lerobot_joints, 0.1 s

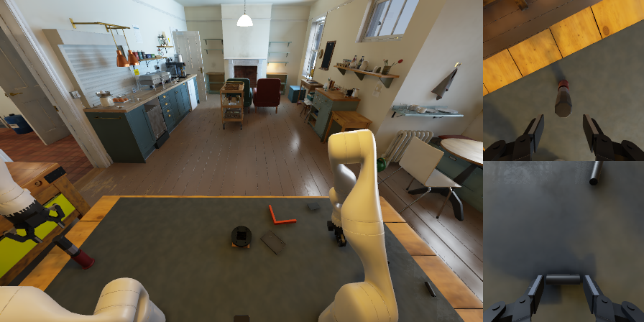R joints 6 39 31 125 -13 19 -71, 387 -505 30, -5 -25 -97, -98 20 0, 57. L joints -104 52 -93 85 52 95 131, 271 731 276, 0 0 -100, 91 -42 0, 57. Camera -72 0 843, 82 0 -58, 0 -100 0
{"right_j1.pos": 5.8, "right_j2.pos": 39.2, "right_j3.pos": 30.8, "right_j4.pos": 124.6, "right_j5.pos": -13.0, "right_j6.pos": 18.9, "right_j7.pos": -70.5, "right_grip.pos": 67, "left_j1.pos": -103.9, "left_j2.pos": 52.1, "left_j3.pos": -92.7, "left_j4.pos": 84.5, "left_j5.pos": 52.5, "left_j6.pos": 95.4, "left_j7.pos": 131.5, "left_grip.pos": 66}

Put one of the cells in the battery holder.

{"right_j1.pos": 5.8, "right_j2.pos": 39.2, "right_j3.pos": 30.8, "right_j4.pos": 124.6, "right_j5.pos": -13.0, "right_j6.pos": 18.9, "right_j7.pos": -70.6, "right_grip.pos": 48, "left_j1.pos": -103.9, "left_j2.pos": 52.1, "left_j3.pos": -92.7, "left_j4.pos": 84.5, "left_j5.pos": 52.5, "left_j6.pos": 95.4, "left_j7.pos": 131.5, "left_grip.pos": 66}
